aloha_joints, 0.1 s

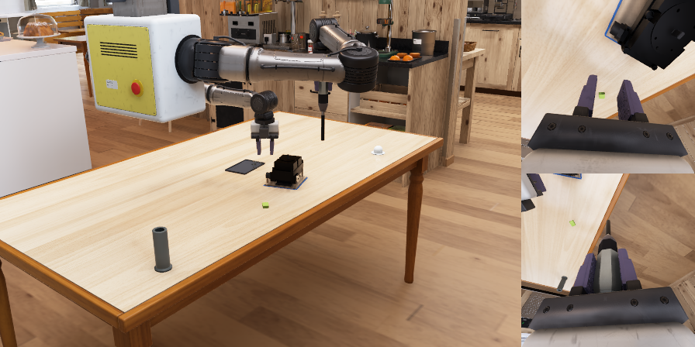R joints 80 67 -69 120 92 -102 -162, 431 -332 395, 0 0 -100, 57 -82 0, 30. L joints 62 2 -90 89 62 -89 -59, 413 -108 149, 0 -1 -100, 55 -83 0, 33. Torso joints 421. Base. Camera -1042 -1236 733, 74 58 -34, 61 -79 -3
[1.081, 0.036, -1.566, 1.559, 1.084, -1.546, -1.032, 0.35, 1.395, 1.164, -1.208, 2.097, 1.610, -1.780, -2.830, 0.32, 0.421, 0.000, 0.000, 0.000]

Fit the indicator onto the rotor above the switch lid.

[1.005, 0.069, -1.592, 1.687, 1.004, -1.572, -0.779, 0.35, 1.397, 1.164, -1.207, 2.097, 1.611, -1.782, -2.830, 0.00, 0.421, 0.000, 0.000, 0.000]
